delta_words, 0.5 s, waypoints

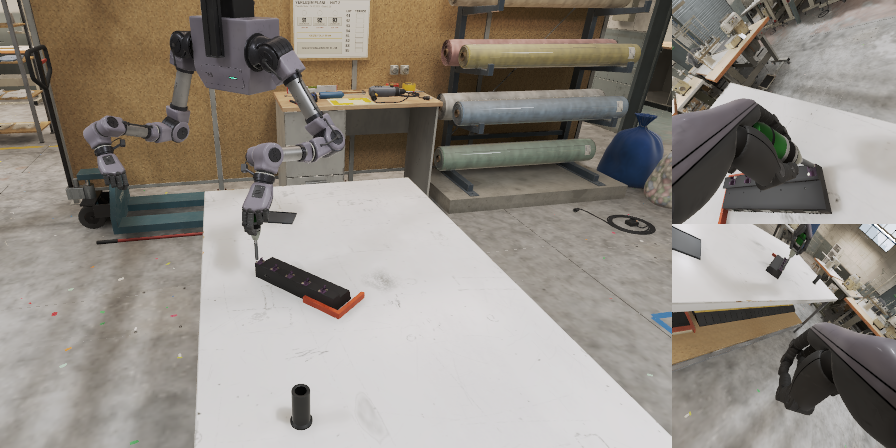R -790 689 1618, 0 100 0, 66 0 -75, 0, tips 16 41 108, 21 50 109, 5 44 70, -11 40 62, -27 38 56. L -235 654 1265, 2 100 8, 28 -8 96, 28, tips 15 -25 124, 22 -69 125, 5 -68 125, -12 -43 56, -28 -40 50. Base. Camera 831, 1 45 89, 100 -2 0

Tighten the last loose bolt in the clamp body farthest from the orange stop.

R right 0 open 1t501501499i500499499m500500500r500500500l500500500 L left 2 down 4 near 1 tipaway 0 close 15t505465486i498522492m500520491r500500500l500501501 B500500500
